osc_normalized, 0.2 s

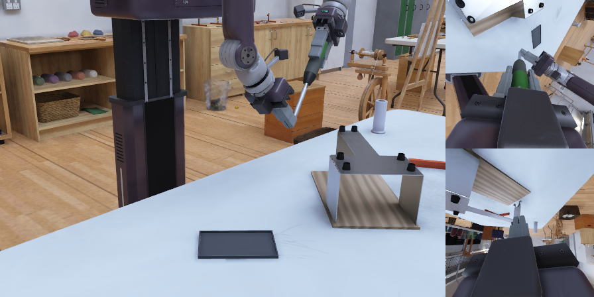R 431 -20 934, 15 66 -74, -98 -1 -21, 1. L 408 110 1064, 16 -65 -75, 18 -72 67, 32. Base. Camera 1084 -903 1231, -67 67 -32, 71 71 1

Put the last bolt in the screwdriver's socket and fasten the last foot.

[-0.001, 0.001, -0.003, 0.000, 0.000, 0.000, 1.00, 0.000, 0.000, 0.000, 0.000, 0.000, 0.000, 0.53, 0.000, 0.000, 0.000]
